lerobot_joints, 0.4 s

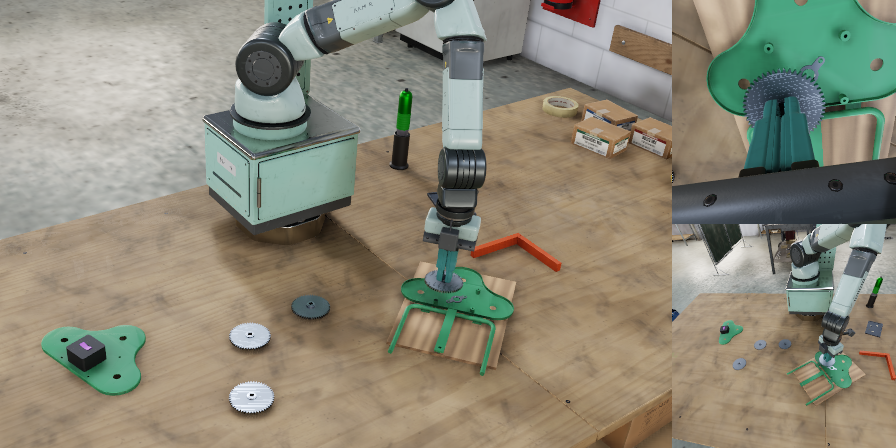R joints -44 55 -33 112 58 31 20, 416 105 834, -1 -1 -100, 78 63 -1, 5. Camera 1353 -859 1736, -68 51 -52, 57 82 5
{"j1.pos": -43.8, "j2.pos": 55.0, "j3.pos": -32.7, "j4.pos": 112.5, "j5.pos": 58.0, "j6.pos": 31.1, "j7.pos": 20.4, "grip.pos": 5}

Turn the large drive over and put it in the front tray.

{"j1.pos": -44.8, "j2.pos": 59.0, "j3.pos": -31.1, "j4.pos": 107.5, "j5.pos": 59.3, "j6.pos": 31.2, "j7.pos": 24.9, "grip.pos": 6}
